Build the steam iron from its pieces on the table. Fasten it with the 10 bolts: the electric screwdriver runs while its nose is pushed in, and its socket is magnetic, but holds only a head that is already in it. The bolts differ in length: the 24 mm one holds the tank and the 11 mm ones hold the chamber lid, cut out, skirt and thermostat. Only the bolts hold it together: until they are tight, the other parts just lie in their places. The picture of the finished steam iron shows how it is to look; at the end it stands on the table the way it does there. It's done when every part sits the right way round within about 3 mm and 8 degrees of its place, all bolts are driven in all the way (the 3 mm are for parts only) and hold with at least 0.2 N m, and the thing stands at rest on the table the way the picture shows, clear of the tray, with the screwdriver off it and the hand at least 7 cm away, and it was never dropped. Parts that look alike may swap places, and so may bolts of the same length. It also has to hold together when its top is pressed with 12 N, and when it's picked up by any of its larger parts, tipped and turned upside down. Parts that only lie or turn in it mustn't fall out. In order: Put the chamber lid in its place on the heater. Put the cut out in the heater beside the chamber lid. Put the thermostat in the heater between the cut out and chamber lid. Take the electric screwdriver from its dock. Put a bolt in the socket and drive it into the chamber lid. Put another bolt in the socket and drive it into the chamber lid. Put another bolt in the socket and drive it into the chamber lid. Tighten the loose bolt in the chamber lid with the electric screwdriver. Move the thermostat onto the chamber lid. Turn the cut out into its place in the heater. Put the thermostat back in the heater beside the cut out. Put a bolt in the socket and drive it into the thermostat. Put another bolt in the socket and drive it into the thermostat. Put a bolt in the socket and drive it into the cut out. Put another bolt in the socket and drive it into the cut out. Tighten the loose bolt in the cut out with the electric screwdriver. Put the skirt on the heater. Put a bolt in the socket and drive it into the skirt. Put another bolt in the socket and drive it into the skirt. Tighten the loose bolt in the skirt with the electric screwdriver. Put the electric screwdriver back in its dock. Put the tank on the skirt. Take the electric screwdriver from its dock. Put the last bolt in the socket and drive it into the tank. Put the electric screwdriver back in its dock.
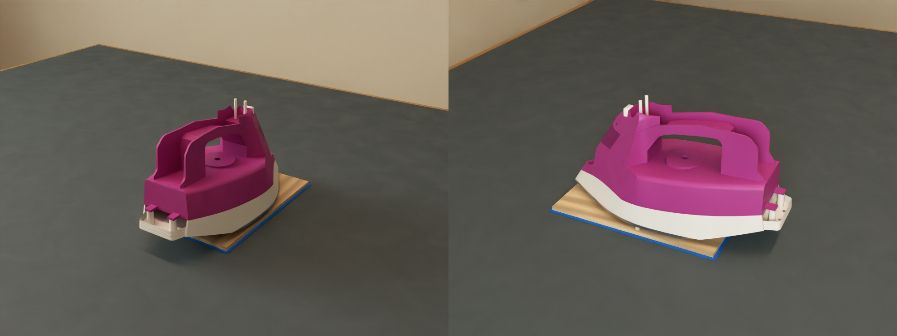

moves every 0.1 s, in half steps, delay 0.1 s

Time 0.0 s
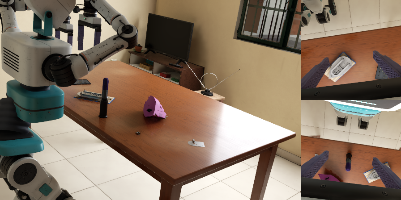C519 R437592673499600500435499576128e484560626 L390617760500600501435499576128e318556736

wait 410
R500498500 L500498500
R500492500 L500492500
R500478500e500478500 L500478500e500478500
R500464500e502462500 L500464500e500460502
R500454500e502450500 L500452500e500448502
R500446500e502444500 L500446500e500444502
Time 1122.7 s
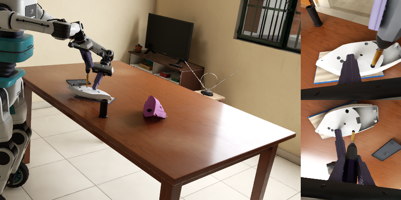C519 R426636782528589536422499562029e402571683 L436670769478564427403495524000e383598840

R500510500 L497514506
L497516506
hold
hold
hold
hold
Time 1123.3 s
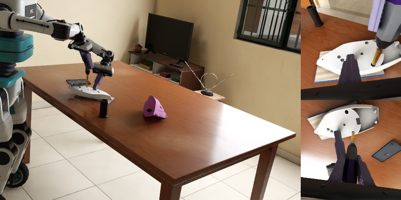C519 R426638782528589536422499562029e401572683 L436670770479563426403496524000e383598839

hold
hold
hold
hold
hold
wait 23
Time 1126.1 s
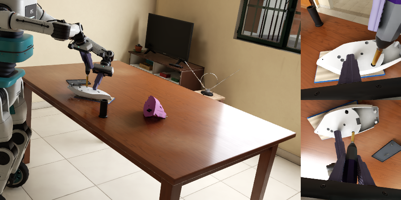C519 R426638782528589536422499562029e401572683 L436670770479563426403496524000e383598839

hold
hold
hold
hold
hold
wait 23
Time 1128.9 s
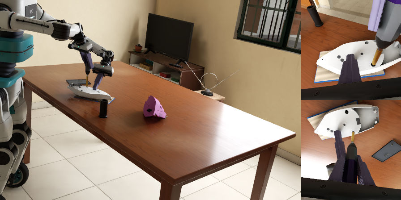C519 R426638782528589536422499562029e401572683 L436670770479563426403496524000e383598839

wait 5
R500500500
R500502500
R500504500
R500504500
R502504500
R502504500
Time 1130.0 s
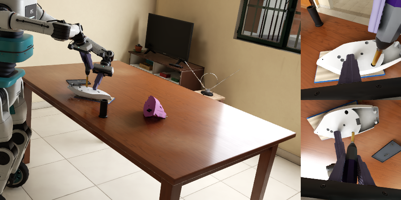C519 R425639782528589536422499562029e401572683 L436670770479563426403496524000e383598839

hold
R500502500
R500504500
R500506500
R502508500
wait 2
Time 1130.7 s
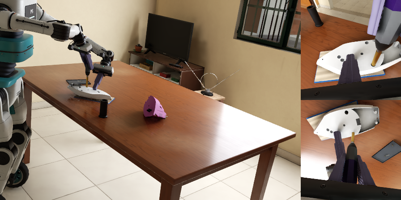C519 R426640782528589536422499562029e401573683 L436670770479563426403496524000e383598839

R502504500
hold
R504504500
hold
hold
hold
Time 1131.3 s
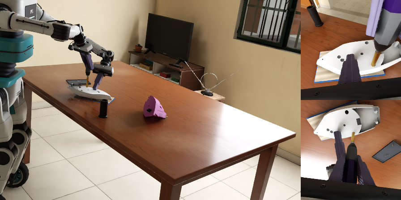C519 R426640782528589536422499562029e401573683 L436670770479563426403496524000e383598839

hold
hold
hold
hold
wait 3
R500500500 L494518503
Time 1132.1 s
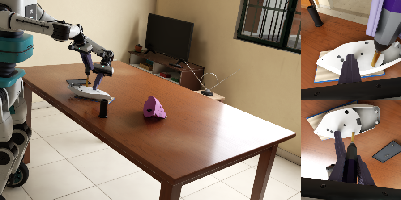C519 R426640782528589536422499562029e401573683 L436670770479563426403496524000e383598839

R500498500 L494520505
R500494500
R500490500
L496520504
L496518504
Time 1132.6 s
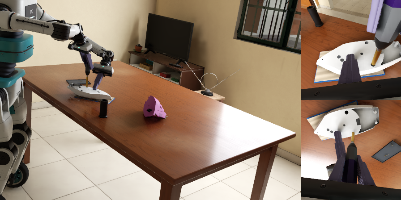C519 R425639781528589536422499562029e401572683 L436670770479563425403496524000e383598839

hold
hold
hold
hold
hold
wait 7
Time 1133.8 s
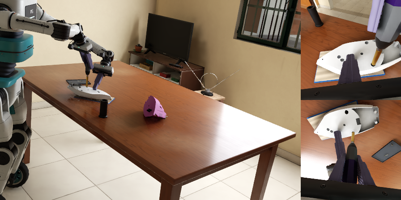C519 R426639782528589536422499562029e401572683 L436670770479563425403496524000e383598839

hold
hold
hold
hold
hold
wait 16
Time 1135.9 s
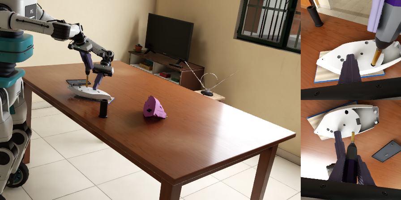C519 R426639782528589536422499562029e401572683 L436670770479563425403496524000e383598839

hold
hold
hold
hold
hold
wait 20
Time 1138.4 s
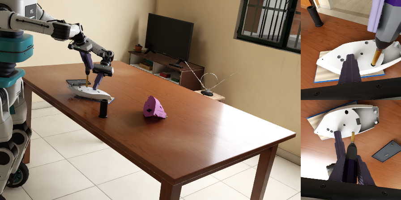C519 R426639782528589536422499562029e401572683 L436670770479563425403496524000e383598839

hold
hold
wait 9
R502502500
hold
R502502500
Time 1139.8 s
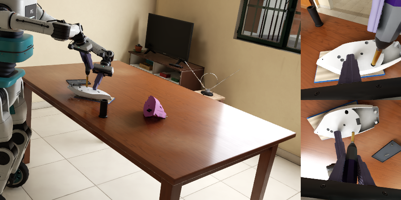C519 R426639782528589536422499562029e401572683 L436670770479563425403496524000e383598839

R500502500
R500504502
R500504502
R502504500
R500506498
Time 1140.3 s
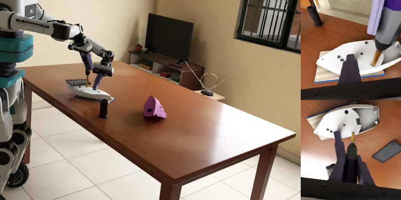C519 R426639782528589536422499562029e401573684 L436670770479563425403496524000e383598839

R500508498
hold
R502504498
R502502500
hold
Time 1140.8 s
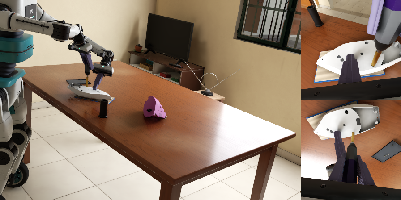C519 R426640781528589536422499562029e401573683 L436670770479563425403496524000e383598839

hold
R502498500
hold
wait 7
R502498500
R500496500 L496520504
